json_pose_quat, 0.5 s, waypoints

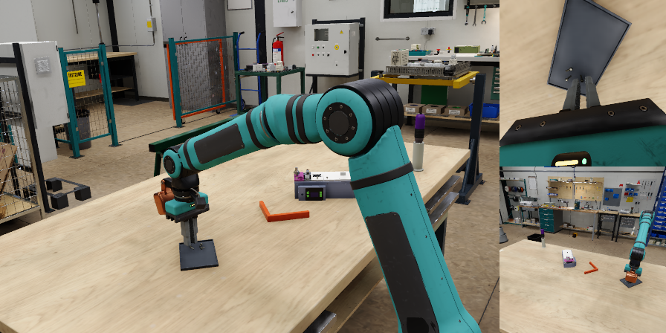R 775 -239 791, 0 0 -100, 31 95 0, 11. Base. Camera 74 720 1361, 45 -84 -30, -89 -45 -5
{"arm": {"position": [0.775, -0.239, 0.791], "rotation": [0.001, -0.158, -0.987, -0.002], "gripper": 0.011}, "base": [0.000, 0.000, 0.000]}

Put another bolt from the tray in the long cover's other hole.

{"arm": {"position": [0.777, -0.241, 0.775], "rotation": [-0.002, -0.172, -0.985, 0.002]}}
